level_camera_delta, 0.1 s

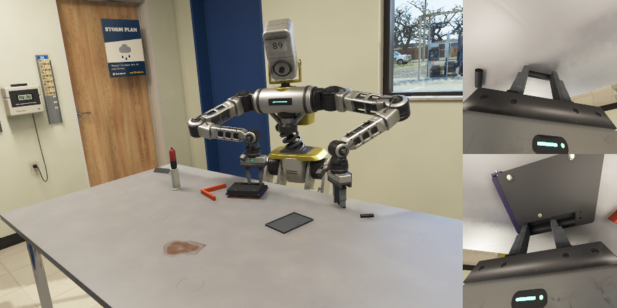R 65 501 1552, -1 100 0, -94 -1 35, 43. L 374 528 1296, 0 100 0, -15 0 99, 43. Base. Camera 549, -2 23 97, 100 9 0

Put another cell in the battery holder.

R500500500501500500515 L500495500500500500492 B500500500
